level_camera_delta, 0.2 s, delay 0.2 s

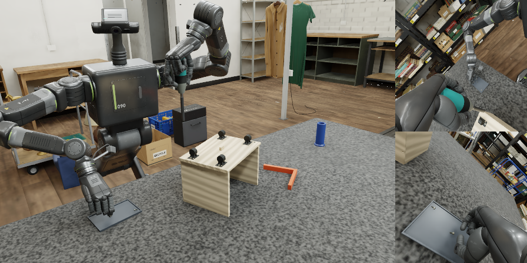R -318 578 819, 0 100 0, 66 0 -75, 2, tips 17 34 106, 18 59 108, 6 43 74, -9 40 66, -21 39 59. L -66 192 955, 1 100 -3, 91 0 42, 28, tips 15 -20 124, 24 -63 125, 7 -63 125, -11 -43 56, -22 -42 51. Base. Camera 600, -2 35 94, 100 4 0

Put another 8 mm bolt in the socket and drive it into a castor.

R507509505500476500500t500500500i500499500m500500500r500500500l500500500 L500499500500500500485t502475493i498512496m500510495r500500500l500500500 B500500500
